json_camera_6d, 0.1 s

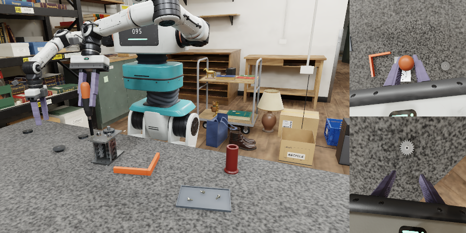R -664 18 1234, 3 95 32, -5 -32 95, 69. L -309 -47 864, -5 100 -6, -98 -4 20, 31. Base. Camera 451, -3 -95 -32
{"right": {"position": [-0.664, 0.018, 1.234], "rotation": [-0.999, 0.040, -0.037, -0.048, -0.316, 0.948], "gripper": 0.069}, "left": {"position": [-0.309, -0.047, 0.864], "rotation": [-0.201, -0.073, -0.977, -0.978, -0.037, 0.204], "gripper": 0.031}, "base": [0.000, 0.000, 0.000]}

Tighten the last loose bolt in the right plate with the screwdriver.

{"right": {"position": [-0.664, 0.018, 1.233], "rotation": [-0.998, 0.041, -0.037, -0.048, -0.316, 0.948], "gripper": 0.069}, "left": {"position": [-0.308, -0.043, 0.866], "rotation": [-0.201, -0.070, -0.977, -0.978, -0.038, 0.204], "gripper": 0.021}, "base": [0.000, 0.000, 0.000]}
